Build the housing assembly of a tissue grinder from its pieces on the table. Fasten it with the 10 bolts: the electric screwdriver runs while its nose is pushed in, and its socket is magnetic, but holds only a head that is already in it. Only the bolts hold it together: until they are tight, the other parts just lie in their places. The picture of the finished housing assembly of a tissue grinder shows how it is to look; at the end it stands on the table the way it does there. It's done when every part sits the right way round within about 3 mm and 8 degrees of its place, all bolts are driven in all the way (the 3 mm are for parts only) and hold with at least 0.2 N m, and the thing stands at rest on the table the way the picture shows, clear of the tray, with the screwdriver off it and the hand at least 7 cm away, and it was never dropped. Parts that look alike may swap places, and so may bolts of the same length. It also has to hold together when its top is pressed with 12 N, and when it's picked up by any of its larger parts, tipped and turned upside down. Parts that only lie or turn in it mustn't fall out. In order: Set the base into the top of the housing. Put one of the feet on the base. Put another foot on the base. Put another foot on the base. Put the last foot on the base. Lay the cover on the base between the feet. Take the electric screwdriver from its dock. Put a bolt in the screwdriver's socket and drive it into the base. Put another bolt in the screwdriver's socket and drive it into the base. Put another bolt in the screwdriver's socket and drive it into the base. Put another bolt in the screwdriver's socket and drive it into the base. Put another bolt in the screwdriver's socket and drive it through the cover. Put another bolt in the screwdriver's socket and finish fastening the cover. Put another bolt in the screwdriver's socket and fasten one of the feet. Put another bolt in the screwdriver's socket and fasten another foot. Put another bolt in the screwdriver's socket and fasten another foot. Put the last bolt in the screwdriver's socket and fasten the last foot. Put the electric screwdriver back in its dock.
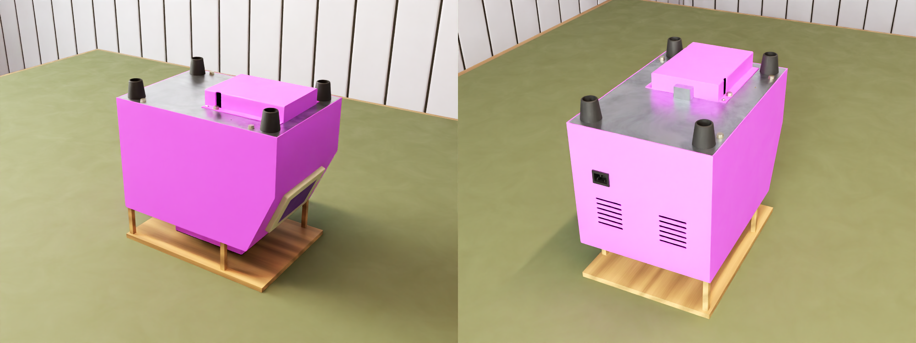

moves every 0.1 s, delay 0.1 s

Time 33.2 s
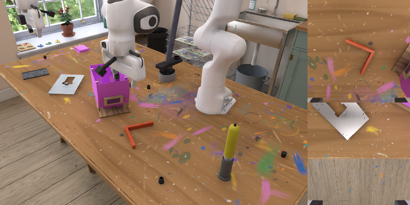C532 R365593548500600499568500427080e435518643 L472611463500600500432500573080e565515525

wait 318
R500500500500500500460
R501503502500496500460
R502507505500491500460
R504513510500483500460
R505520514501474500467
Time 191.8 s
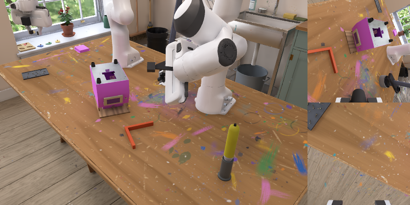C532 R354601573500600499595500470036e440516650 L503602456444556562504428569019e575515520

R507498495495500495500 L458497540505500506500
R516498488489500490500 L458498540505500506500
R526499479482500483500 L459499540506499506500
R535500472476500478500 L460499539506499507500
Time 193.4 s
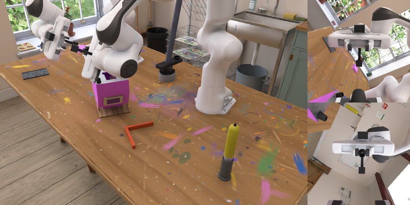C532 R405598529568500426537414534036e428520639 L427597510433505574534413536019e546520516

R517500481 L484501504503499502500
R514499485 L492501502502499501500
R512500489
R507500493
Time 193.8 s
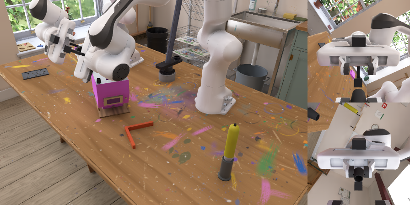C532 R412598522568500426537414534036e429521636 L421597512432500574536413533019e540522515

hold
hold
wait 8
R502500497500501499500
R505500494
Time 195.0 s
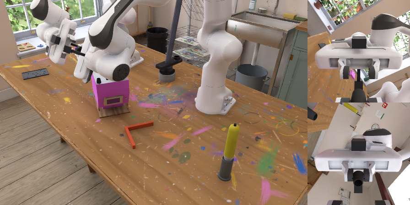C532 R413598521568500426537414534036e429521636 L421597511432500573536413533019e540522515

R509500491
R510499488499500499500
R510499488
R508500490
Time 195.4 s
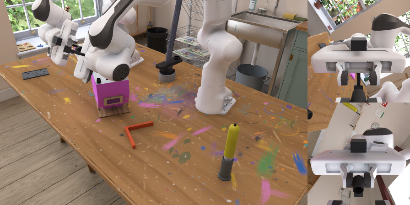C532 R416598517567498426536413535036e429522634 L421597511432500573536413533019e540522515

R507500492
R507501493500500500464
R506500495
R503500497
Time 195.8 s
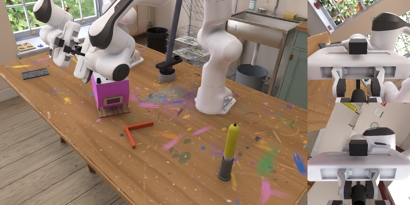C532 R420598513567498426536413535030e429522633 L421597511432500573536413533019e540522515

R501499499
hold
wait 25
L500500501500500500517
hold
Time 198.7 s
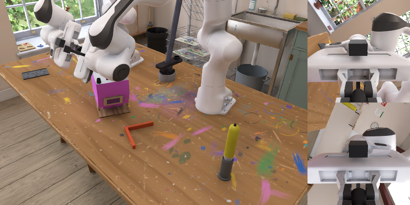C532 R420598513567498426536413535015e429522632 L421597511432499573537413533019e540522515

hold
R500500499
hold
hold
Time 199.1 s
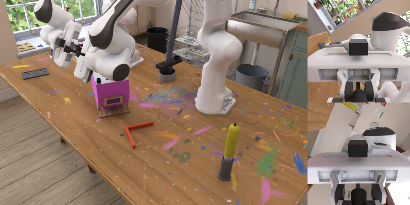C532 R421597512567498426536413535015e429522632 L421597512432499573537413533036e540522515

hold
L500500499
L501499498
L504500494
L508500489
L514501483499500499500
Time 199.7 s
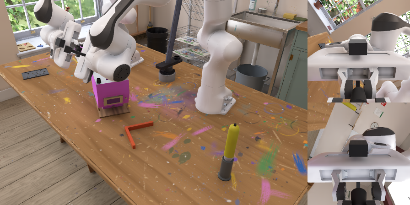C532 R420597512567498426536413535015e429523632 L422597510432499573537413533036e540522515

R499500502 L519500478498500498500
R498501505502500502500 L524500473495500495500
R498503508504501504500 L527501469491500491500
R508507506509500508500 L531500463485501486500
